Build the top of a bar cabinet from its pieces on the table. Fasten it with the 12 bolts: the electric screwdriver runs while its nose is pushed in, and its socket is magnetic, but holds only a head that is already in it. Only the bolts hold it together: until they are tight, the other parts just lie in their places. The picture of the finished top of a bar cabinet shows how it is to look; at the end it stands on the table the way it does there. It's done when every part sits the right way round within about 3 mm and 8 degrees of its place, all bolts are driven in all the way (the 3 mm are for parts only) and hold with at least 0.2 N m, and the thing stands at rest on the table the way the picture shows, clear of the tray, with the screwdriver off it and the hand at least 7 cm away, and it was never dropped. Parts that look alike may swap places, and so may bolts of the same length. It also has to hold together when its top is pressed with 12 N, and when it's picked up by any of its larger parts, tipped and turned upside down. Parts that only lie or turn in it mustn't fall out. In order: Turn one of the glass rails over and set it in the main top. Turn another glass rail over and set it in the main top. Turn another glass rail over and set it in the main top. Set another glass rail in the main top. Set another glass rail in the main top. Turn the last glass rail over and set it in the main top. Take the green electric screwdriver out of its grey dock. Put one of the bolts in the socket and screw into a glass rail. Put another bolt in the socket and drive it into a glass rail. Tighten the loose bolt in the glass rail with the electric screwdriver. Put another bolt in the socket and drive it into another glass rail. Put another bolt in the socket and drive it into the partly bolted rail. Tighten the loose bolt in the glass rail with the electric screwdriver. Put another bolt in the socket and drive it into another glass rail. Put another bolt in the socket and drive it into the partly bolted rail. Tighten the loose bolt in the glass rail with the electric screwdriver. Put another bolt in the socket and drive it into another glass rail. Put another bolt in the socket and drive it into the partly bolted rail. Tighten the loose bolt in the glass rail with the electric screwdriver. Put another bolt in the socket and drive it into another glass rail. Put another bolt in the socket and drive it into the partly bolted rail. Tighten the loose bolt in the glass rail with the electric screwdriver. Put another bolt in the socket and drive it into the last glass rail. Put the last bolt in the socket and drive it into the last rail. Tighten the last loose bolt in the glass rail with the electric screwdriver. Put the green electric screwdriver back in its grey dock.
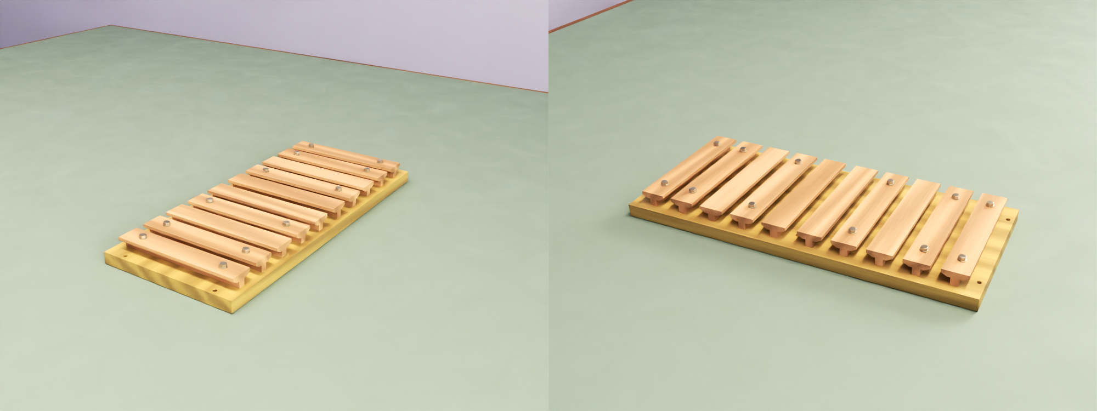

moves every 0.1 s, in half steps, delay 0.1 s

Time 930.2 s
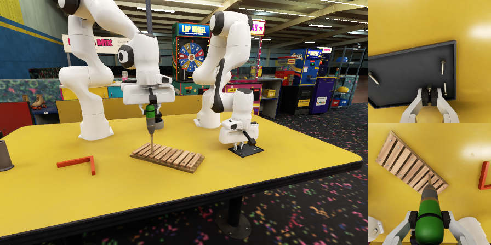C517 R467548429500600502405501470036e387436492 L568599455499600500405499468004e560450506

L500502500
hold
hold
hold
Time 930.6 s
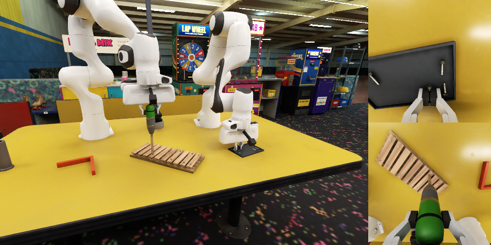C517 R467548429500600502405501470036e387436492 L568599455500600499405500468002e560450506

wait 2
L499492502
L499476502
L502448501500498500500
L504420501500494500500
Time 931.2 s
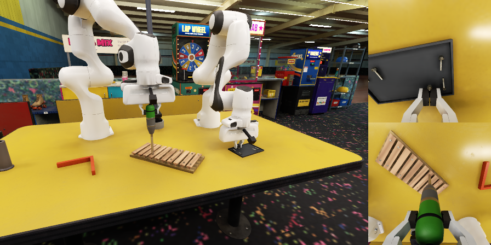C517 R467548429500600502405501470036e387436492 L568596456500600499405499468002e559449508

L502414501495480496500
L494432498489460495500
L490460497487450494500
L491480495488452492500
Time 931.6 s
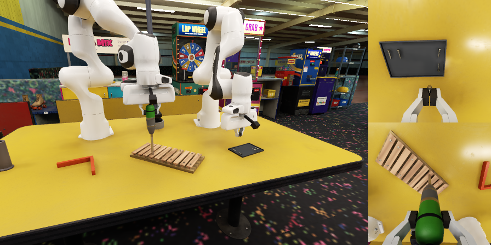C517 R467548429500600502405501470036e387436491 L567579455504600493416500445002e553439525

L493494496490454491500
L493498496490456491500
L492498498490458491500
R500500500 L492498498490456491500
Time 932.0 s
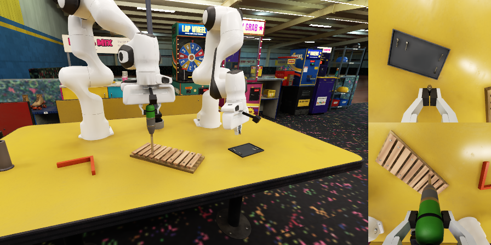C517 R467548429500600502405501470036e387436492 L566578454514598489436500423002e552439526

R502500494505500504500 L493498496491452489500
R504500489509500505500 L491498495494448486500
R503500482511500504500 L491496495495444484500
R505500478515500505500 L490494497495442482500
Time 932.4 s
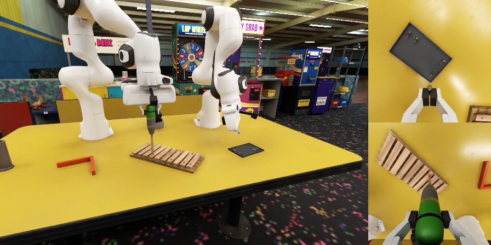C517 R468547428499600506405501470036e388436490 L564578454527596491468500405002e551439525

R507502471519500508500 L490494497498442480500
R510504468520500508500 L490494499500442481500
R509504463520500508500 L490494499502440480500
R510504461521500507500 L488492498504440480500
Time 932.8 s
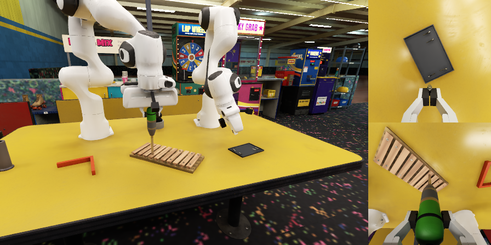C517 R470548421494597521405500469036e394439478 L562576453542591507518499402002e546440523

R511506457523500507500 L488494498508440481500
R515508459521500507500 L487496500509442484500e475516465
R516510463521500507500 L489496501511442485500
R513510464521502507500 L487494500512442483500
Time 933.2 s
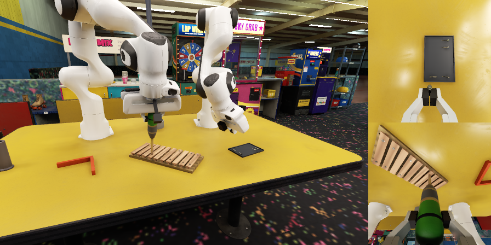C517 R472550413488593536405500469036e399444468 L560575453544585528554500416002e543442518

R512506468521502507500 L487494500513440485500
R510496474518500503500 L487494500516440488500
R514476488510500501500 L487494500518440491500
R518460501 L485496500519440491500
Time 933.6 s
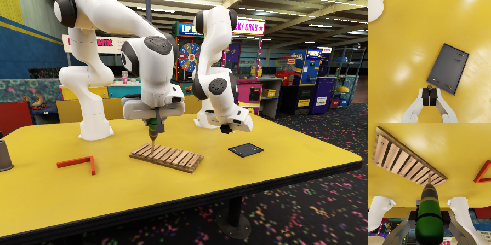C517 R474550407485586548405501470036e404452457 L557574453534577554585499447002e540447510

R529454515 L486494498519440493500
R538458524 L488494498520440496500
R546456533 L488494498520440498500
R553450533498500499500 L487494500519440500500
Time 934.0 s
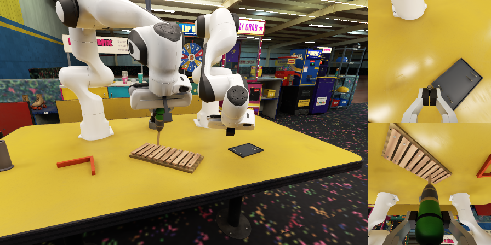C517 R481542411485586548405501470036e405452458 L554573453509567574599499489002e541453501

R556448534496500499500 L486492498520438504500e542522473
R556448534494500498500 L487492496519438506500
R556450536492500498500 L487494494519438508500e547518483
R558450537489498496500 L485494493518438510500
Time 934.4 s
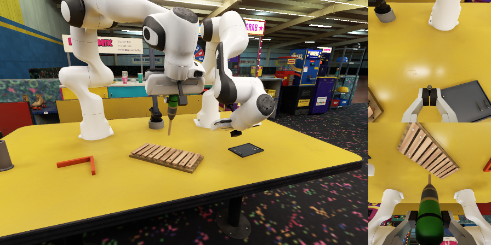C517 R494530419486589544404500470036e407450463 L550571453469555578593499538002e550458494

R560452535485498495500 L489496495515438511500
R559452533483500495500 L487494494515438513500
R555452532479500493500 L487494494512438514500
R555452532478500491500 L489494495512438516500
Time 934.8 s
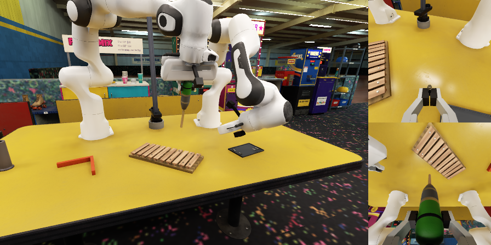C517 R506520426489594532405499470036e409449468 L547569451433542562567499574002e557459494

R555452532474500490500 L490494493509438518500
R557452532471500491500 L492494493507438517500
R560454535471498491500 L490494493505438516500
R565460535473498492500 L492496493503436518500
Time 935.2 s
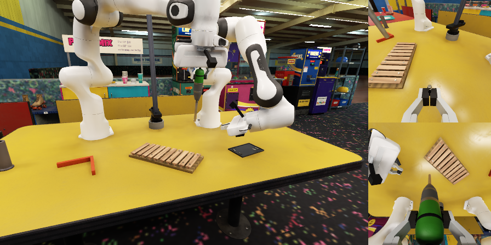C517 R517511432495599515405499470036e410447472 L545568450411531533535499594002e561458497

R568474538481500494500 L492496491500436519500
R568490544489500496500 L490494491500438519500
R559504539 L480494490499442516500
R549510532 L474496488498448514500
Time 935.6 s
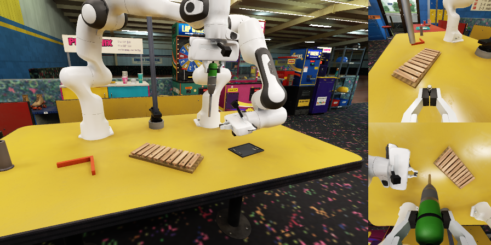C517 R531507441498600502405499470036e416450475 L542567448402517491490500600002e564454502

R528516517 L470498489497466510500
R510518507 L471500491
R500510500 L480500496
hold
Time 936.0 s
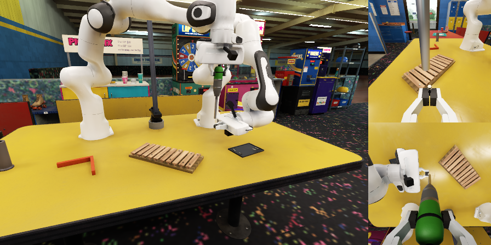C517 R536511444498600502405499469036e421454474 L536566445405511471471500596002e563452505

hold
R500498500
L500500500500498500500
R500498500
hold
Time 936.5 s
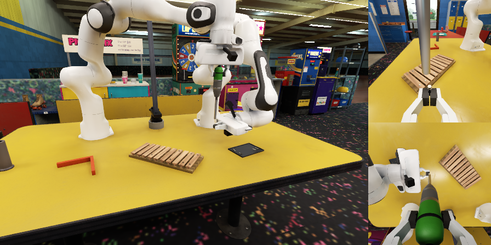C517 R536511444499600502405499470036e421453474 L535566445405511470470500595002e563452505

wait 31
L500500500500500500505
hold
hold
hold
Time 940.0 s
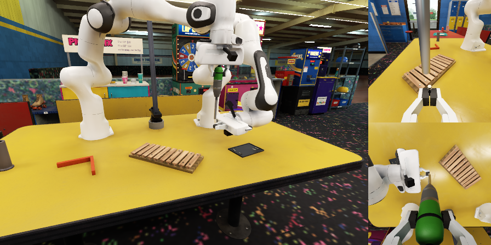C517 R536511444499600502405499469036e421453474 L535566445405511470470500595002e563452505

hold
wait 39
R500500500
R501506503
R501514504
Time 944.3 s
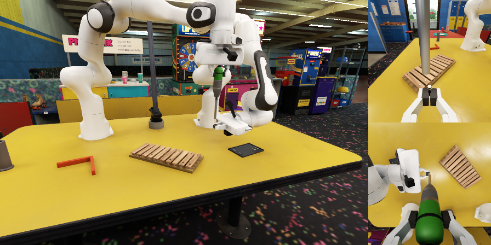C517 R536511444499600502405499469036e421453474 L535566445405511470470500595002e563452505

R500522506
R500524506
R501520504
R499514502
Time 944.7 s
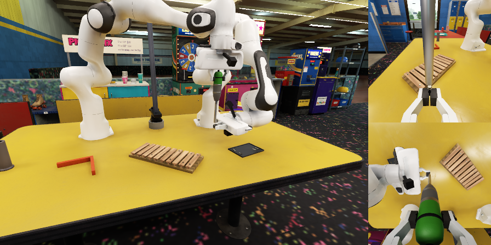C517 R536516445498600502405499469036e421454474 L535566445405511470470500595002e563452505

hold
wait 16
R500502500
R501506498
R503510499
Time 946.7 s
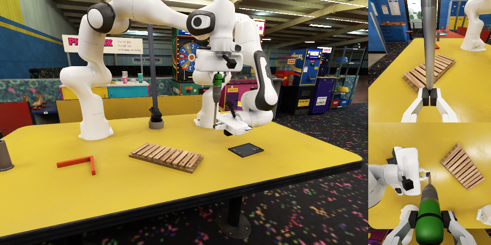C517 R536517445499600502405499469036e421454474 L535567445405511470470500595002e563452505

R503512499
R502512501498500499500
hold
R500506500
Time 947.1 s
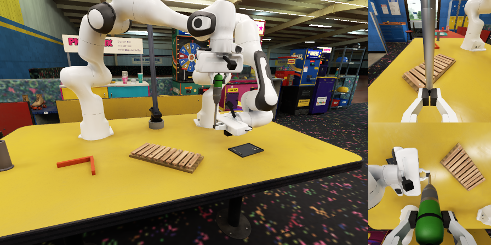C517 R537518445498600502405499469036e421454474 L536567445405511470470500595002e563452505

hold
hold
R500502500
R500500500 L500496500500500500505
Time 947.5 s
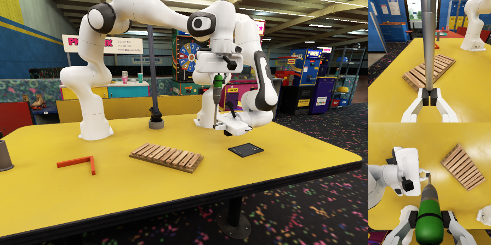C517 R537519445498600502405499469036e421454474 L535567445405511470470500595002e563452505

R500498500
hold
hold
R500502500
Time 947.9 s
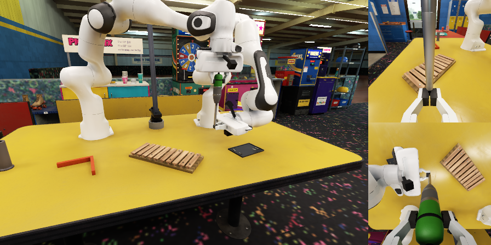C517 R537518445499600502405499469036e421454474 L535567445405511470470500595002e562452505

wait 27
L500500500500500500514
L500500500500500500509
hold
hold
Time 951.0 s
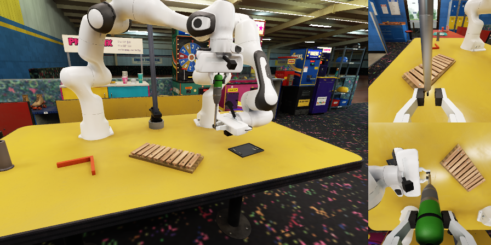C517 R537519445499600502405499469036e421454474 L535566445405511470470500595011e562452505

L505500504
R500492500 L519502508
R500492500 L538504512501504496500
R500490500 L559506518503510490500
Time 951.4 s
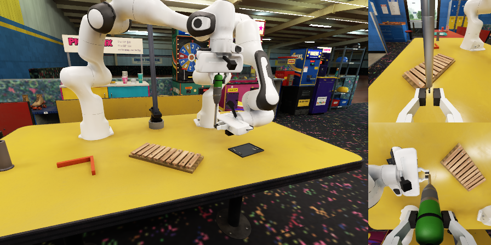C517 R537518445499600502405499470036e421454474 L539567447405512471471500596011e564452505

R501488503 L559508518504520480500
R500480500 L538514514506532468500
R488482498 L517516505504540459500
R466490500 L511516504503542457500
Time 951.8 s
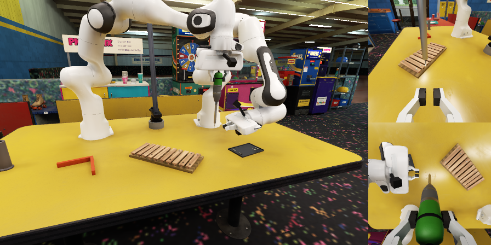C517 R536515445499600502405499469036e420453474 L548569450406532491491500600011e563450507

R443506501 L513516504499542456500
R430516503 L512516502497542455500
R423524505 L512516502493544454500
R418526508 L512516502489544455500
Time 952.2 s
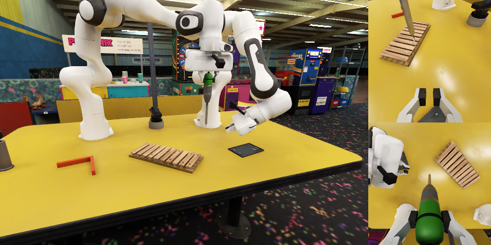C517 R522519446499600502405500469036e409445479 L552573451422560517522500598011e557448508

R416526507 L512516502486542456500
R419528504 L513516500484542457500
R422530503 L515514500479542460500
R422528503500500500500 L515516500476542461500
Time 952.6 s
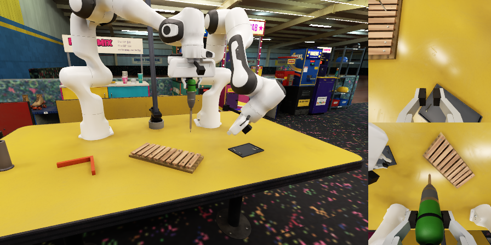C517 R505525447499600502405500469036e398439487 L555576451450582528550500587011e552445512

R424528504 L513516500474542463500
R424532502 L511516499471542464500
R424534504 L513516498468542467500
R422532503 L511516497465542470500
